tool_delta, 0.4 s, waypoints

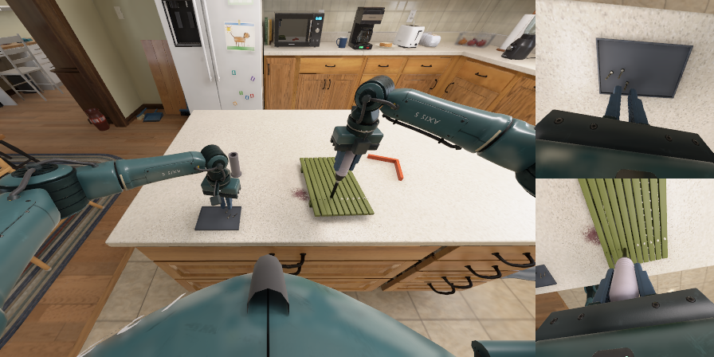R 229 351 405, 0 100 2, 100 0 3, 33. L -146 512 380, 0 100 0, -99 0 15, 13. Base. Head 0 45. Camera 548, 0 71 71, 100 0 0

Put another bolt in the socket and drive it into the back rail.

R500500501500500500467 L500500500 B500500500 E499500
